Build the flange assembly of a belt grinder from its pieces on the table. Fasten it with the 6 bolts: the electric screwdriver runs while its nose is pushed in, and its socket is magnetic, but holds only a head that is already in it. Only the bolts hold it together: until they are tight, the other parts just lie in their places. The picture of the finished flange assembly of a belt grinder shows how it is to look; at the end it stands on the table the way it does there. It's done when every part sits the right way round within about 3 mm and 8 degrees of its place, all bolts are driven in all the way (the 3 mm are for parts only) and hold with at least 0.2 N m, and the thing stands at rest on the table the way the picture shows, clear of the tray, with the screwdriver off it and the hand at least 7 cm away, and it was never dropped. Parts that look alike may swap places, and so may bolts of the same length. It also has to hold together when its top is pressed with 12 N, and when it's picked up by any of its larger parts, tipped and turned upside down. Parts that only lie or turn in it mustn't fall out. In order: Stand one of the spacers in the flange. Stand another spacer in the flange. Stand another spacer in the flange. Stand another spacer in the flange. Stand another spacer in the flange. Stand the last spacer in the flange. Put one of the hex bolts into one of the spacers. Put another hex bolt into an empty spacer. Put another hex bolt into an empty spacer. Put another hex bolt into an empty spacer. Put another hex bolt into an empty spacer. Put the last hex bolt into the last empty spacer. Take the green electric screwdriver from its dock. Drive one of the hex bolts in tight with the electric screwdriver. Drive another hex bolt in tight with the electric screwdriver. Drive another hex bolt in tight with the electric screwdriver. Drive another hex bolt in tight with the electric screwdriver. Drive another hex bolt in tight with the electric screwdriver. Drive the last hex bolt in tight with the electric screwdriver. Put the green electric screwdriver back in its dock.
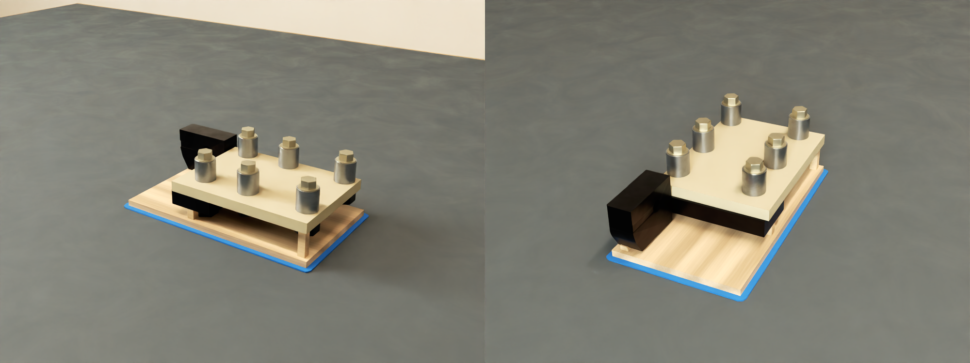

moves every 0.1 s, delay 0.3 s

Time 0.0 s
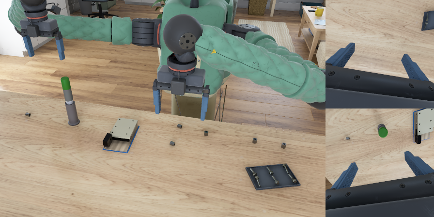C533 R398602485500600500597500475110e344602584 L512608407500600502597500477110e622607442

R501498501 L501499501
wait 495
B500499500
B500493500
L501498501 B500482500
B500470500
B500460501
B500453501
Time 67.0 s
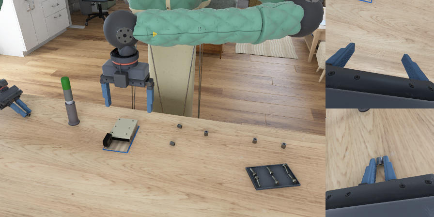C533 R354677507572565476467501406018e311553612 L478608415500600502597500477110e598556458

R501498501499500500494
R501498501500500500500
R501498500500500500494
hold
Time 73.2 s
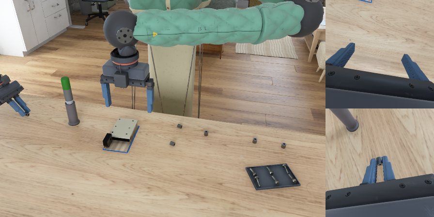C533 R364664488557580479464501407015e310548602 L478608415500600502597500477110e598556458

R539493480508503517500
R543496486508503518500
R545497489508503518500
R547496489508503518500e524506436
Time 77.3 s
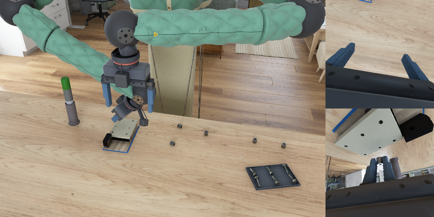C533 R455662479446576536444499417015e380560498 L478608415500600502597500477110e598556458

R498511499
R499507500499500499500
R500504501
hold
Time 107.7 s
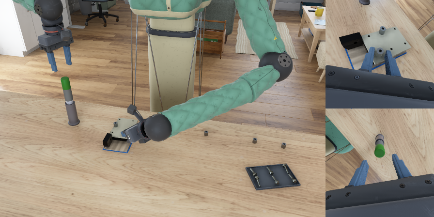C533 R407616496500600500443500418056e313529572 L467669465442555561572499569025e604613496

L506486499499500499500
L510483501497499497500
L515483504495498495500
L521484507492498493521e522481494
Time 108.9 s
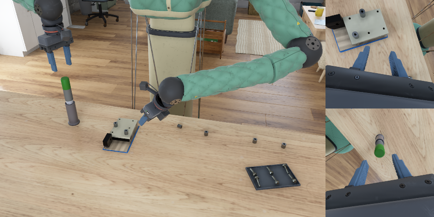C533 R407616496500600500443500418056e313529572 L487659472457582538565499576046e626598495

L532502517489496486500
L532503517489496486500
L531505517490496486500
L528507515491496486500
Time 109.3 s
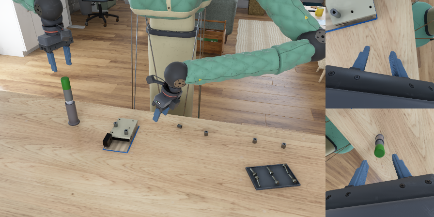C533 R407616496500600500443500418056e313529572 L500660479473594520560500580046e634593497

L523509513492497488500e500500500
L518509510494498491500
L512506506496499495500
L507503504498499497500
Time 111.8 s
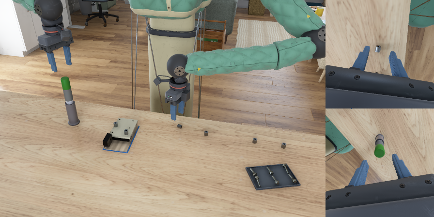C533 R407616496500600500443500418056e313529572 L516665488498600501554500584040e639592500

L504505499510500517500
L504504499511500517500
L503504499511500516500
L502505499511500517500
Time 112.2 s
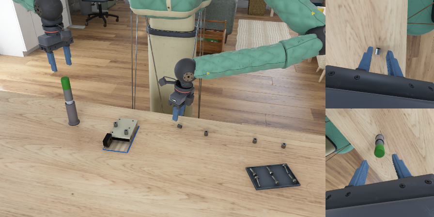C533 R407616496500600500443500418056e313529572 L516667487484598511554500584032e645589504

L502506499511500517500e510497508
L502505498511500517500
L502503498511500517500
L503504499511500516500
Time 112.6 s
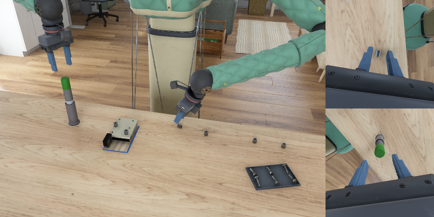C533 R407616496500600500443500418056e313529572 L518670486462589525554499584032e653586510

L502506500510500514500
L501507501507500511500
L501508502504500506500
L501508501
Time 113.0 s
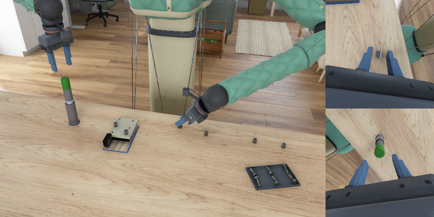C533 R407616495500600500443500418056e313529572 L518672485442572538555499584032e656586515

L499506500
L499503501500500500500
hold
L500499501
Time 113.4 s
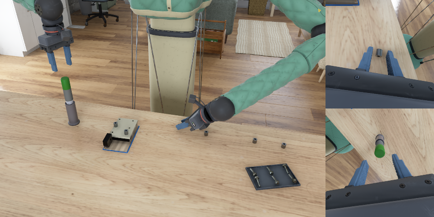C533 R407616496500600500443500418056e313529572 L519676485435563543555499584032e655590517

L500499501500500500493
hold
L501499501500500500493
L501499501500500500493
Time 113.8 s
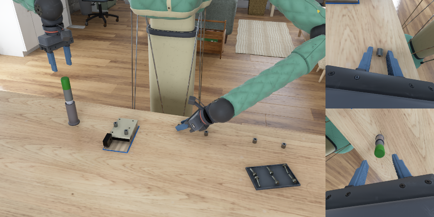C533 R407616495500600500443500418056e313529572 L519677485435563543555499584032e655591517

L500499501500500500493
L500499501500500500493
L500499501500500500494
hold
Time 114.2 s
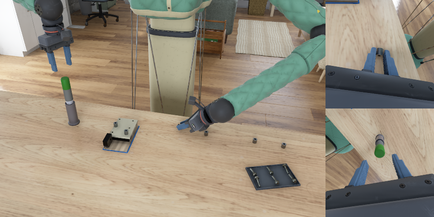C533 R407616495500600500443500418056e313529572 L519677485435563543555499584018e655591517

L500499501500500500494
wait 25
R501498501
hold
hold
R501499501
hold
hold
hold
hold
hold
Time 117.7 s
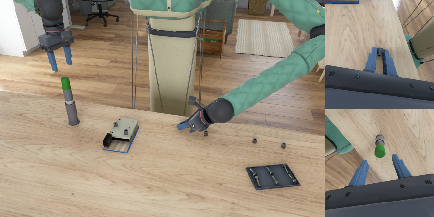C533 R407616495500600500443500418056e313529572 L519677485435563543555499584015e655591517

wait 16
L500497500
L500494500
L499489500499500499500
L497484500498502498500
L492481499496504495500
L487481499493506491500
L484483499491507488500
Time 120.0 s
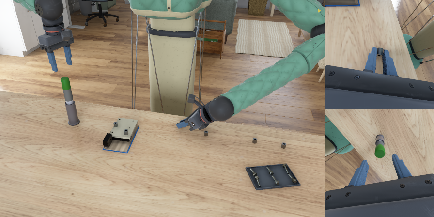C533 R407616495500600500443500418056e313529572 L518675485436564543555499584015e655590517

L482484498489508487500
L481485497488509487500
L481486496488509487500
L481488495488509487500e467501469
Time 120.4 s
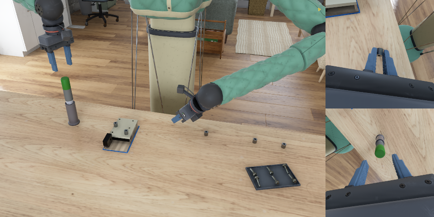C533 R407616495500600500443500418056e313529572 L513667484449576541562499579015e652588510

L482491496487509487500
L482494495486509488500
L482498496486509488500
L481498496485509489500
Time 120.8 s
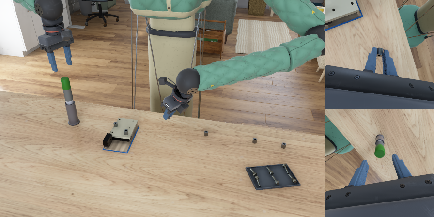C533 R407616495500600500443500418056e313529572 L505662482469590532571500570015e641588499

L482497496485509489500
L481497496485509490500
L481497496485509491500
L480498497484509491500
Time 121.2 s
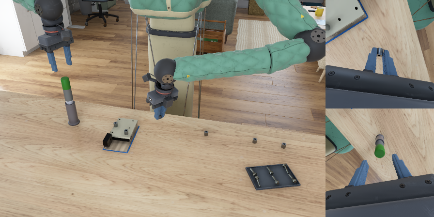C533 R407616495500600500443500418056e313529572 L496661480488598515580500560015e628590489

L481497496484509491500e460500480
L481497497484509492500
L481497497483509492500
L482498497483509493500
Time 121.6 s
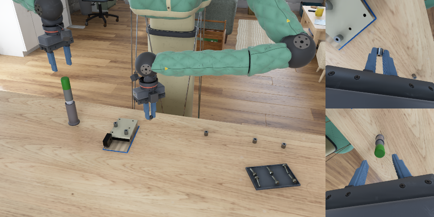C533 R407616496500600500443500418056e313529572 L488660478503600494587501549015e613591481

L481498496483509494500
L481499496483509494500e463498488
L481500497482509494500
L482501498483509495500
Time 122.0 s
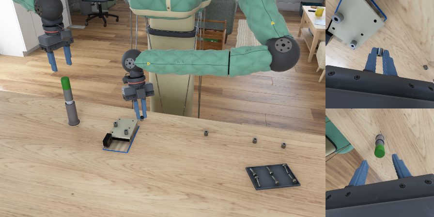C533 R407616496500600500443500418056e313529572 L480660476511595470593501537015e598592475

L484502498485508497500
L489501498489506498500
L494501499492504499500
L497500500495502499500e489498497
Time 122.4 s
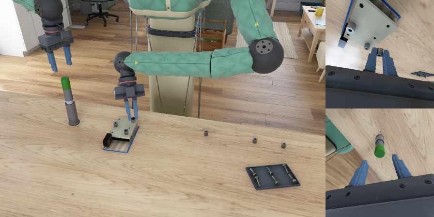C533 R407616495500600500443500418056e313529572 L471660475513584447597501525015e583591471

hold
hold
hold
hold
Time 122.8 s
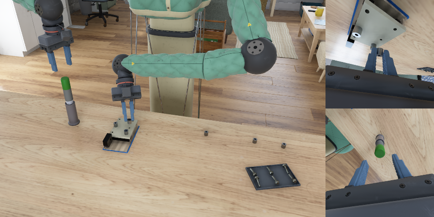C533 R407616496500600500443500418056e313529572 L468661474512577438598501520015e577591469

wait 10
L501501500
L500506500
L500511501
L500512501
L500511501
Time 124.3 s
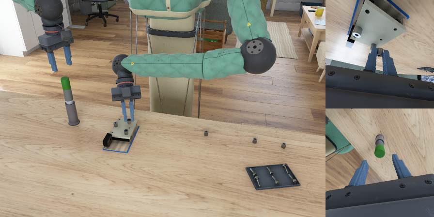C533 R407616496500600500443500418056e313529572 L468661474512578438598501520015e577591469

L500507501e496502500
L500503501
hold
hold
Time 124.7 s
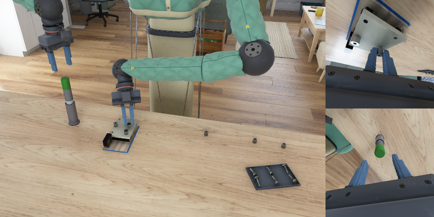C533 R407616496500600500443500418056e313529572 L468666474512578438598501520015e576594471

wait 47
L501500501501500500514
L501500501501500500510
hold
hold
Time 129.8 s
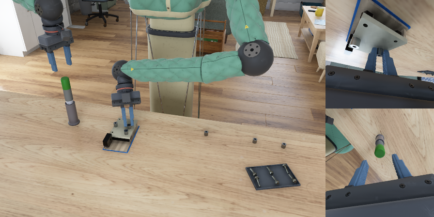C533 R407616496500600500443500418056e313529572 L468667474512577438598501520015e576594470

L501497500
L501493501
L502488502
L505483504501501501500
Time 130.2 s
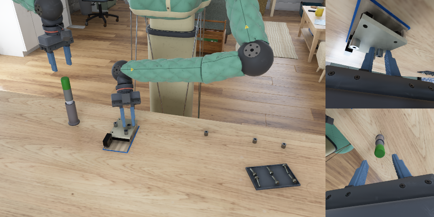C533 R407616496500600500443500418056e313529572 L468668474512578439598500520025e576594471

L513480504503503501500e516487494
L525481504506506501500
L535485503509509501515e545475495
L544489501511511501500
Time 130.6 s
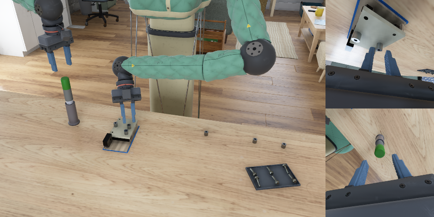C533 R407616495500600500443500418056e313529572 L469663475511579439598501519025e577593470

L550492500513513501500e565467502
L552497500513513500500
L552499499514513499500e562465510
L551500499514513499500
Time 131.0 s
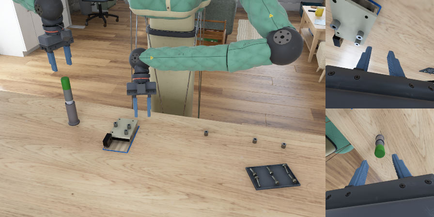C533 R407616495500600500443500418056e313529572 L484657476502586450600501505040e596583469

L550499498514513498500e553463513
L550500498513513497500
L552501497513514497500
L552504499513513497500e540468517
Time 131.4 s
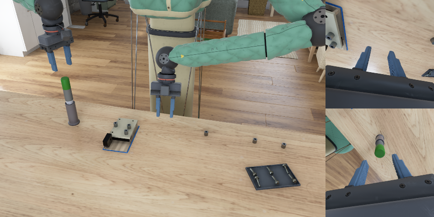C533 R407616496500600500443500418056e313528572 L505657475495594467599501487040e622569473

L549507500513512496500
L546510500512512495500
L541512501510511495500
L532511501508509496500
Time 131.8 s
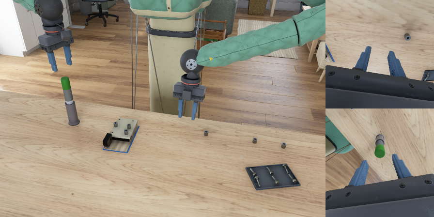C533 R407616496500600500443500418056e313529572 L525659474494599486595501468040e642555481

L522508501505506497500e503494501
L512504500503503498500
L505501500
L502500501
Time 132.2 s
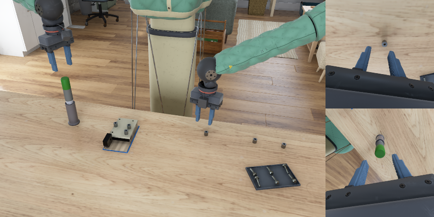C533 R407616495500600500443500418056e313529572 L541664474499600500589501455040e651549487

hold
hold
hold
hold
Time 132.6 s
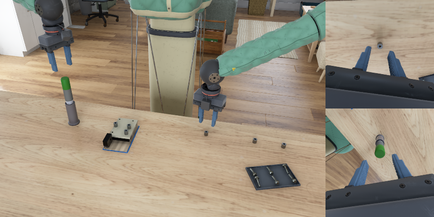C533 R407616495500600500443500418056e313529572 L543665474500600502588501453040e652548487

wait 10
L501501500500500500492
L500507500
L500514499
L501521498
L502524497
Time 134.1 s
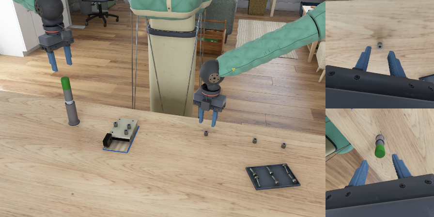C533 R407616495500600500443500418056e313529572 L543665474501600502588500453040e652548487

L501521499
L500514501
L500507501e493503495
L501504501
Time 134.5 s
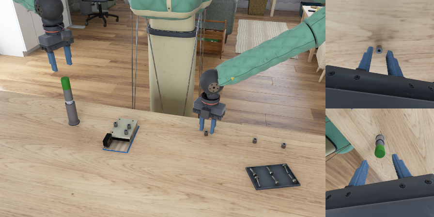C533 R407616495500600500443500418056e313529572 L543675473501600502588501453032e650552486

hold
hold
L500499500499500500493
hold
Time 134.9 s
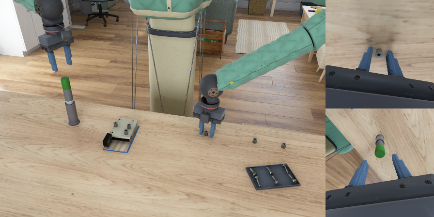C533 R407616495500600500443500418056e313529572 L543678473501600502588501453032e648554486

L500499501500500500493
L500498501500500500493
hold
L501499501500500500493
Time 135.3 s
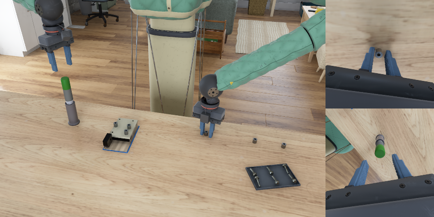C533 R407616495500600500443500418056e313529572 L543678473501600502588500453025e648554486

L501499501500500500493
hold
L500499501500500500494
hold
hold
